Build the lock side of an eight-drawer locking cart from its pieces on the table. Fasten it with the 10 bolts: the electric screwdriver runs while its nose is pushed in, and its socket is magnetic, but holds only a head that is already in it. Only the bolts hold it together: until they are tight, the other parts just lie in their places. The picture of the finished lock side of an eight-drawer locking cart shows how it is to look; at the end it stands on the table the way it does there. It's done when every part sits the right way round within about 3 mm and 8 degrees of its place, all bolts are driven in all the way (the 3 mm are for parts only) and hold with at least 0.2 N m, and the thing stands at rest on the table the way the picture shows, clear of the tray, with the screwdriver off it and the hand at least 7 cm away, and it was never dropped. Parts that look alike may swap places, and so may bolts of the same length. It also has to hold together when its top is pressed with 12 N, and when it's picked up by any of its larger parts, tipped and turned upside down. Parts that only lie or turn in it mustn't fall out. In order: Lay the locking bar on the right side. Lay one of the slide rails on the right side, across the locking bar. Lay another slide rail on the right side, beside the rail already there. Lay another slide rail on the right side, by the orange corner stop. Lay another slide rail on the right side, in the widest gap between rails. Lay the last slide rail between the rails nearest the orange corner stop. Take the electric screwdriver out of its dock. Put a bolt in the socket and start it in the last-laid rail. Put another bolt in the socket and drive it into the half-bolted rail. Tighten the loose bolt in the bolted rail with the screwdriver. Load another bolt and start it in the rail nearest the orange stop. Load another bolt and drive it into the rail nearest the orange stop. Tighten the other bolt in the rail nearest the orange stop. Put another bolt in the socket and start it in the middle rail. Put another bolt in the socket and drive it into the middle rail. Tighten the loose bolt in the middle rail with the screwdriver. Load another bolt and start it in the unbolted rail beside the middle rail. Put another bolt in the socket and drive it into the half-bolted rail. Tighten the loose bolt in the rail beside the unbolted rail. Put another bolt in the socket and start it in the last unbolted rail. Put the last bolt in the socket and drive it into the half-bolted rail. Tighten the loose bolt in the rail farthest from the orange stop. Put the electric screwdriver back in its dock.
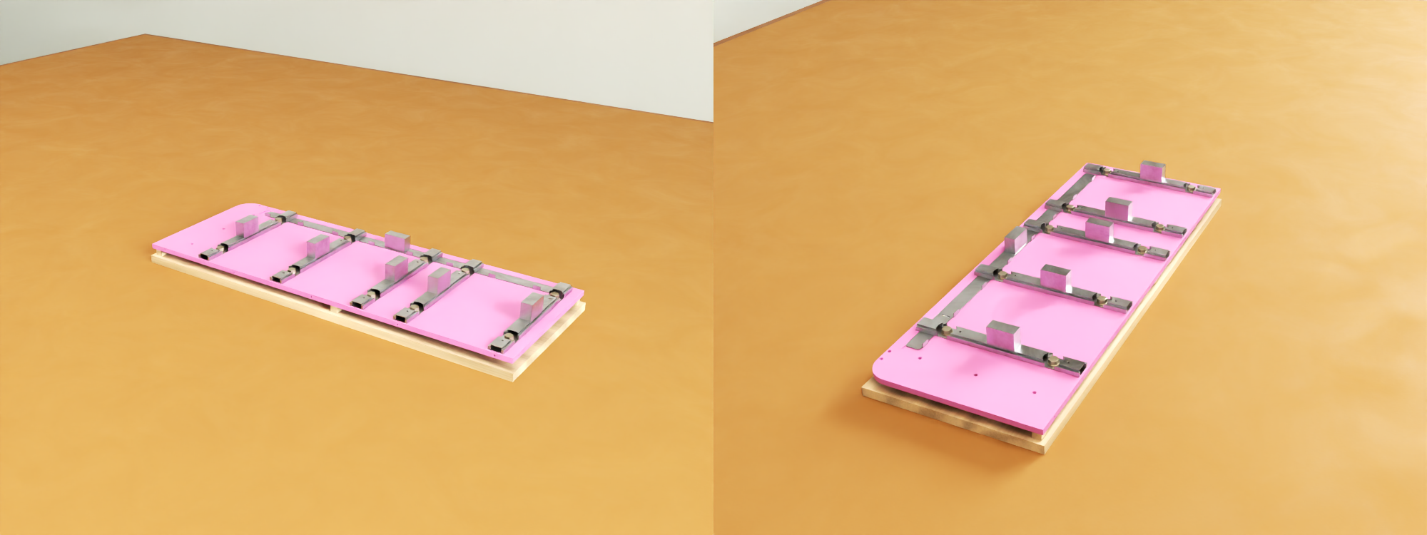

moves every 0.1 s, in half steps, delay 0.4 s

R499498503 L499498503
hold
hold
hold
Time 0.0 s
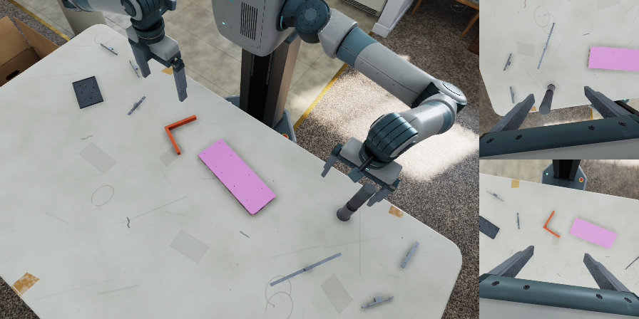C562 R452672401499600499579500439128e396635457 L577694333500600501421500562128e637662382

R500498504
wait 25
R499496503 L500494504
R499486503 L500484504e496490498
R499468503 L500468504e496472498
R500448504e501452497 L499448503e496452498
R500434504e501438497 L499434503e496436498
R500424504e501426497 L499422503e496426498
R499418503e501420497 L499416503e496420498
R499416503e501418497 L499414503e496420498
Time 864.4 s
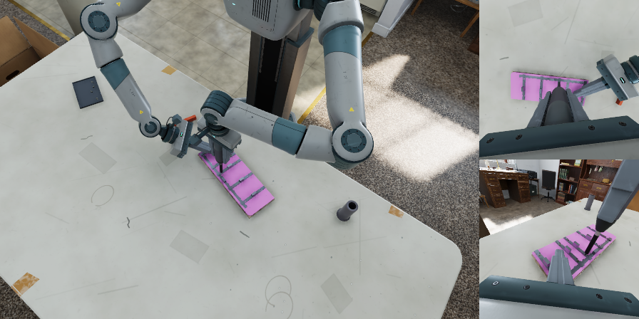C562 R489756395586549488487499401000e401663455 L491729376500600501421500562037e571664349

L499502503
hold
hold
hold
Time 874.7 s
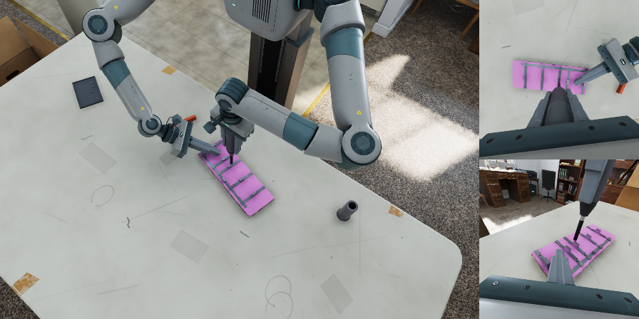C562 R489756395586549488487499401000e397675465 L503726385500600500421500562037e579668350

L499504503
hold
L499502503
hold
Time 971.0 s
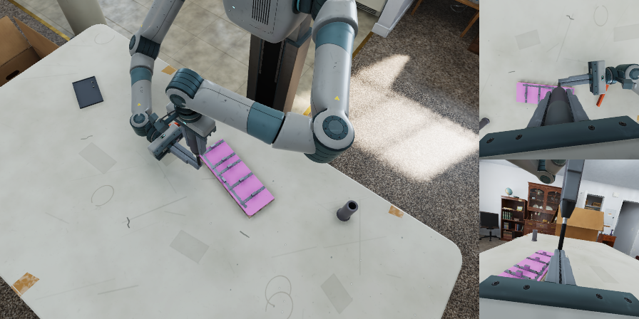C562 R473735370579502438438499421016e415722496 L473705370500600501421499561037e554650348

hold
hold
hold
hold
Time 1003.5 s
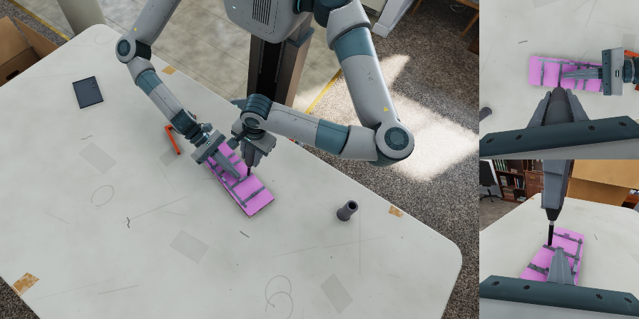C562 R506756370569548446439499421000e411708475 L515728372500600501421499562037e597667352

L500508504
L500508504
L500510504
L499506503
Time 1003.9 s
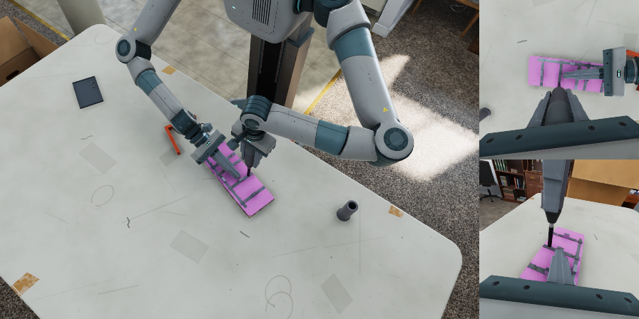C562 R506756370569548446439499421000e411708475 L515730372500600501421499562037e598667353

hold
hold
L501502502
L501504502
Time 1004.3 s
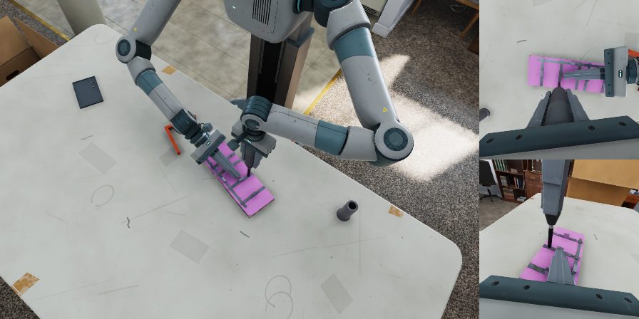C562 R506756370569548446439499421000e411708475 L515731373500600500421500561037e598668353

hold
hold
hold
L499504503
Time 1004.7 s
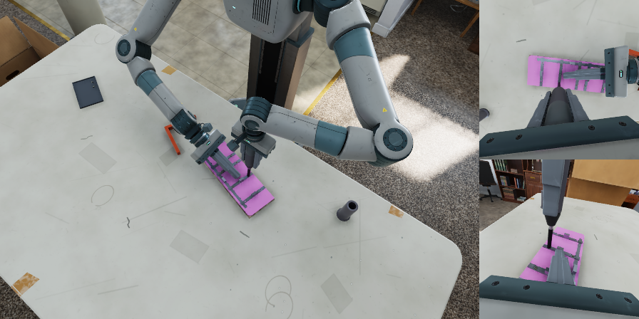C562 R506756370569548446439499421000e411708475 L515731373500600501421500562037e598668353

hold
hold
L501504502
hold
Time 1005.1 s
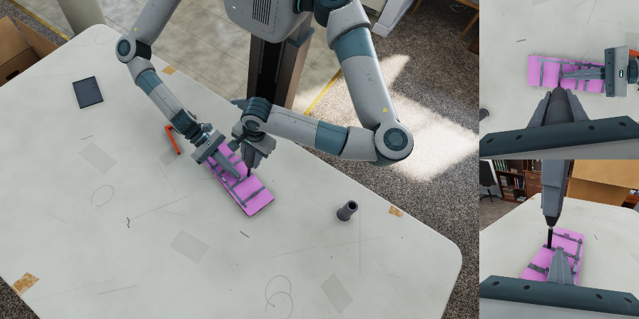C562 R506756370569548446439499421000e411708475 L515732373500600501421499561037e598668353

hold
L501504502
hold
hold
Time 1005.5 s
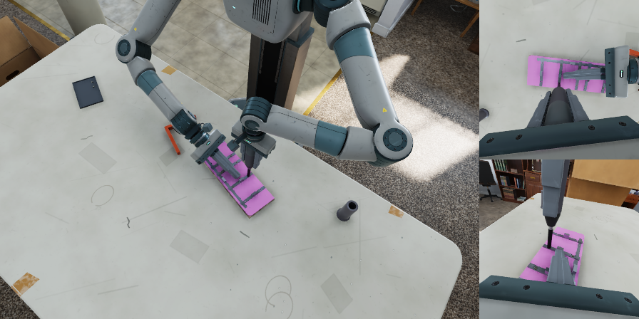C562 R506756370569548446439499421000e411708475 L515732373500600500421500561037e598668353

L499504503
hold
L499506503
hold
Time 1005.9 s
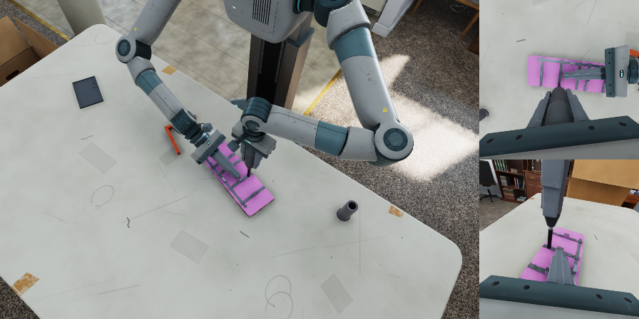C562 R506756370569548446439499421000e411708475 L515732373500600501421499561037e598668353

L501504502
hold
hold
hold
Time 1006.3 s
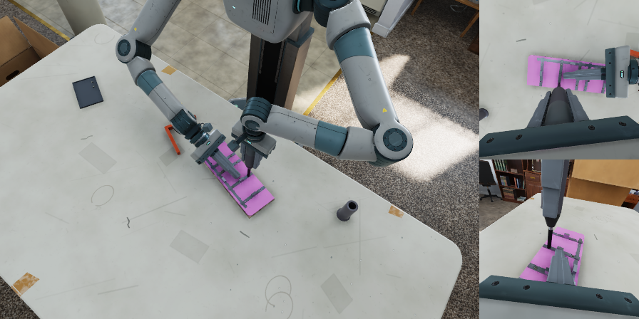C562 R506756370569548446439499421000e411708475 L515732373500600500421500561037e598668353

hold
hold
hold
hold
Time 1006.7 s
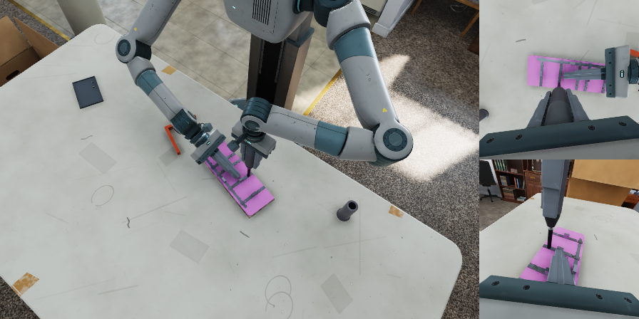C562 R506756370569548446439499421000e411708475 L515732373500600500421499561037e598668353

Le496546514
hold
hold
hold
hold
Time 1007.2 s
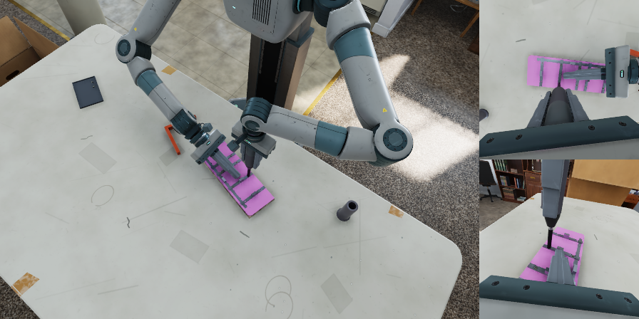C562 R506756371569548446439499421000e411708475 L515732373500600500421500561037e598669353

hold
hold
hold
hold
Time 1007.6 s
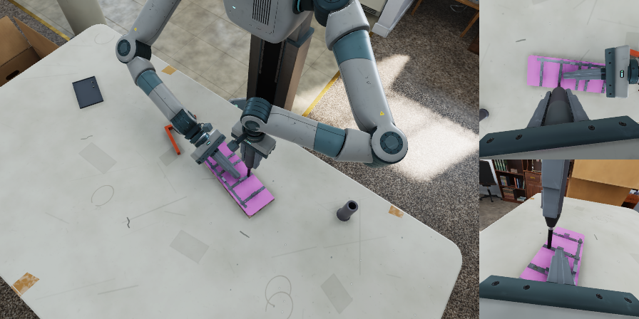C562 R506756371569548446439499421000e411708475 L515732373500600500421500561037e598674354

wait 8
L501500502
L501496502
L501492502
L501490502
L501490502
L501490502
hold
hold
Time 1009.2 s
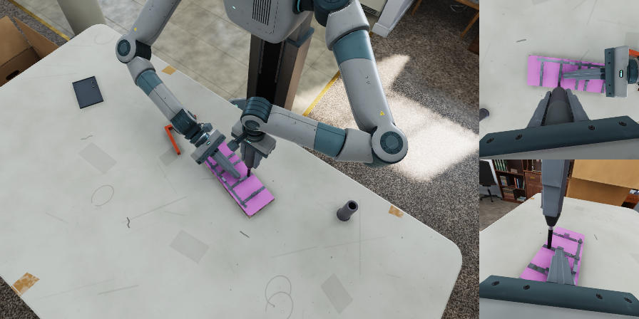C562 R506756370569548446439499421000e411708475 L515731373500600501421499561037e598673354

hold
L499494503
hold
hold
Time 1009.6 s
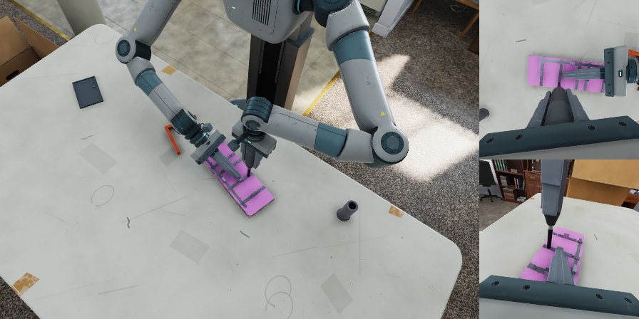C562 R506756370569548446439499421000e411708475 L516731373500600501421499561037e598673354

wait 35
L500486500
R499510505 L500476500
R499496505 L500456500
R498480508 L499440503
R487468514505502501500 L500438504
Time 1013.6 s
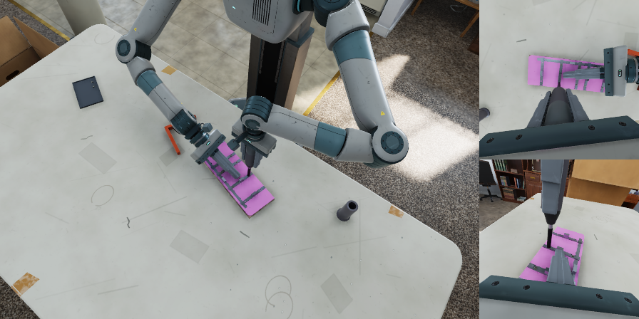C562 R506756370569548446439499421000e411708475 L516730373500600501421499562037e598673354

R476460523508502502500 L500450504
R452470541513506502500 L500468504
R432482558518508503520
R410492573524510505500
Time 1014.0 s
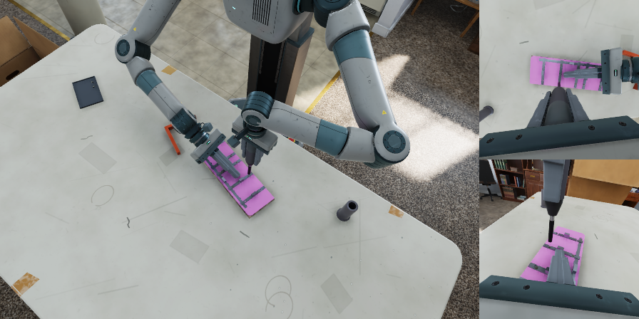C562 R505754371568550447439499421000e410707475 L516723372500600501421499562037e597670353

R397496582526512506500e429456564
R392498585526512506500
R391502588526514506500
R391502588527514507500
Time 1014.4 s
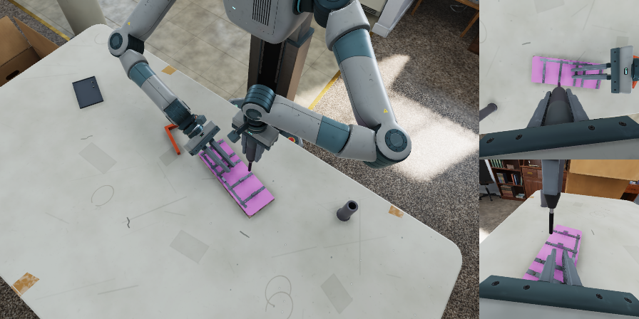C562 R494751380565557449435506424020e402704482 L516720373500600501421499561037e596668352

R390502589527514507500
R388500590527514507500e446446575
R388500590527516507500
R388500590527516507500
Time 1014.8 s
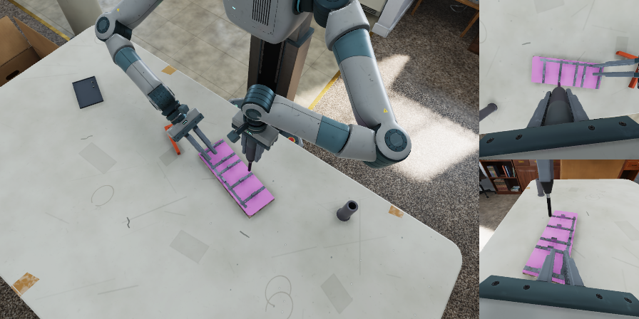C562 R478751392559565452429513430020e391696494 L516720373500600501421499561037e596668352

R387500588527516507500
R387500588526516508500e462444575
R385498589526518508500
R387498593526518508500
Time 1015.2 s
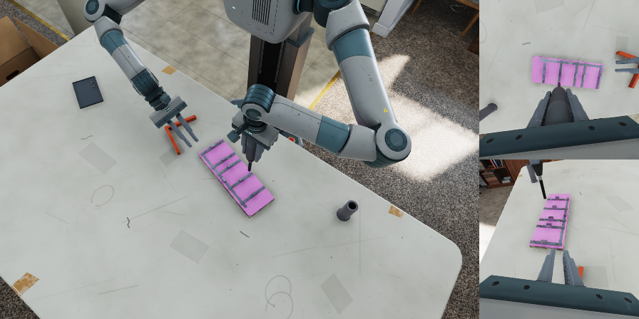C562 R460752406552574458423520440020e383688507 L516720373500600501421499561037e596668352

R387498593524520509500
R390500593524520509500
R392500590525520511500
R392500590525520511500e489452564
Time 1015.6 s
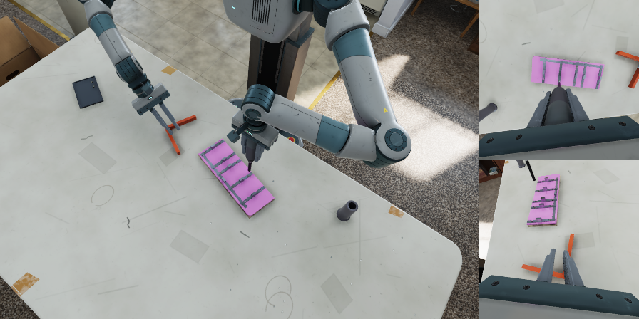C562 R442752420545582464417524451020e377679520 L515720373500600501421499561037e596668352

R389498587523520512500
R387500588521520513500
R389500587520520511500
R390500589520520511500
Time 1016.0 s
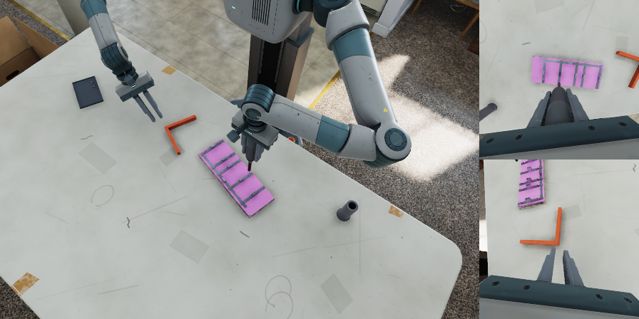C562 R424752434537588471410525464020e374672533 L515720373500600501421499561037e596668352

R388496590521522513500
R389496592521522513500
R387494588520522514500
R385494589518522515500e504466546
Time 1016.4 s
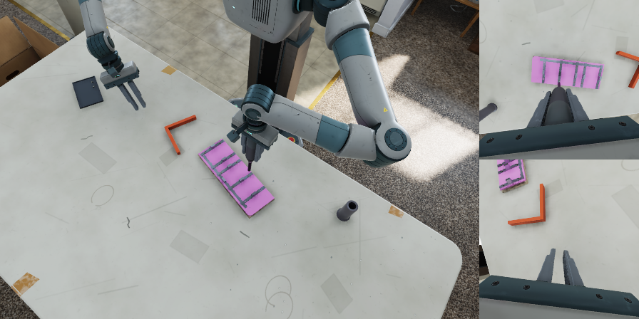C562 R406752448528593477405523477020e374665544 L515720373500600501421499562037e596668352

R384494587518522515500
R385496589518522515500
R387498588518522515500
R389500587517524518500
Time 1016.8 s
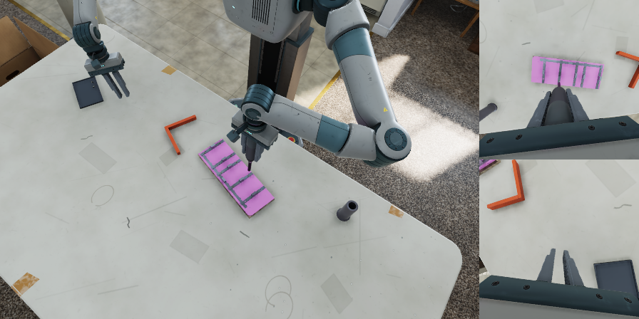C562 R388752462519597485402518491020e375660554 L515720373500600501421500561037e596668352

R389502585517524518500
R399500577514522517500
R414498568512518514500
R438506552509512511500
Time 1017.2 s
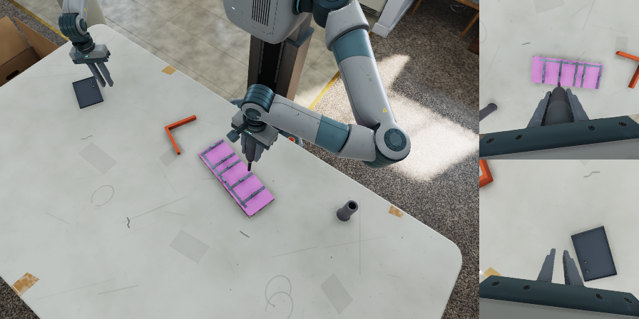C562 R367752477508599493401509507020e376656560 L515720373500600501421500561037e596668352

R460518535507508508500
R480526518
R493524508
R499516503
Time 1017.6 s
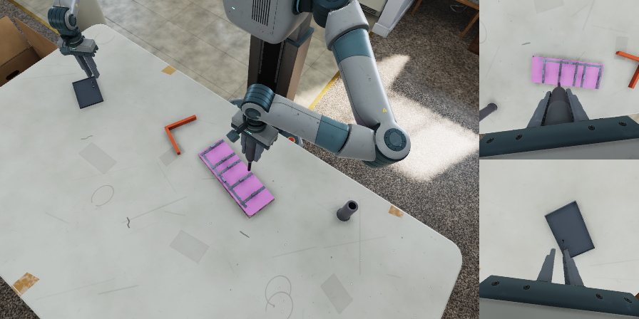C562 R353752488501600499401501516020e377655564 L515720373500600501421500561037e596668352

hold
hold
hold
hold
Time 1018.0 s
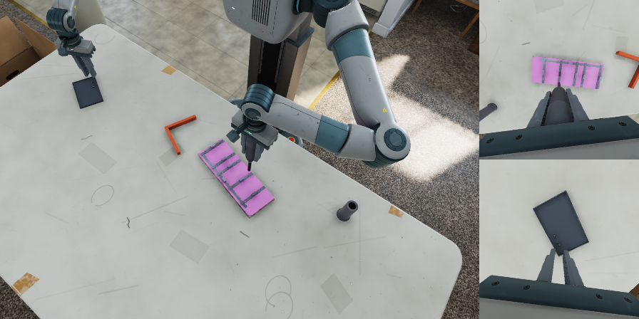C562 R351756489500600501402500518020e377656564 L515720373500600501421500561037e596668352

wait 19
R502498499 L497494502e492494498
R501500495 L488490503e483486494
R499506487 L468480500e460474486
R500512479 L442470499
R500518479498500501500 L416458495e407460475
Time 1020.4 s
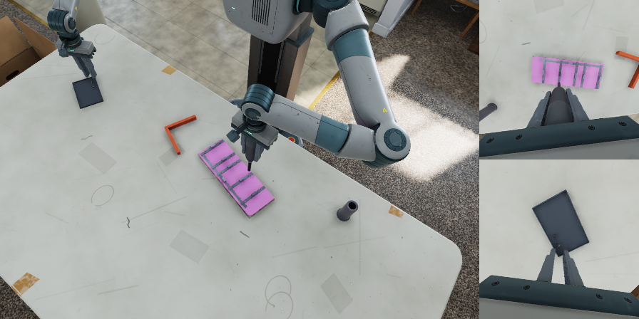C562 R351756489500600501402499518020e377656564 L515720373500600501421500561037e596668352

R501520486 L395450494e388450474
R500518493 L383442493e379432478
L378438496e375428484
R500504500 L381438497
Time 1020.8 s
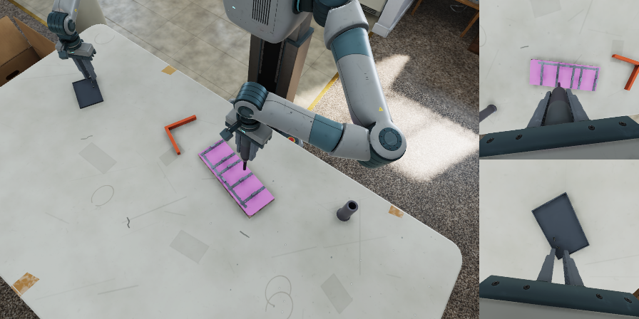C562 R351758486500600500402499518020e376657561 L508716373500600501421500562037e588665350

R498502501 L388444498
R494500501 L407452498
R488498503 L427462498e427468505
R484498505e497500490 L452472497e454464504
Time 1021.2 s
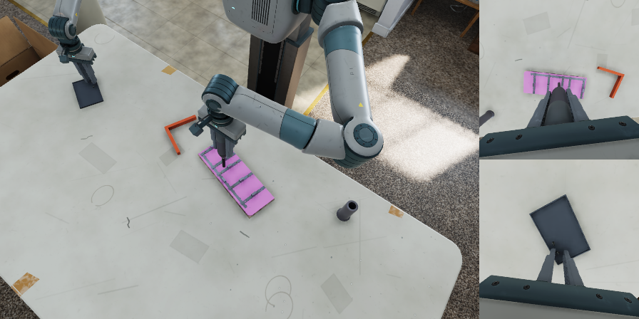C562 R351761485499600500402499518020e376658560 L488708371501600501421500562037e568654347

R480498505 L472482500e475462501
R480498505e496498489 L488488500
R480500505 L497492502
R480500505
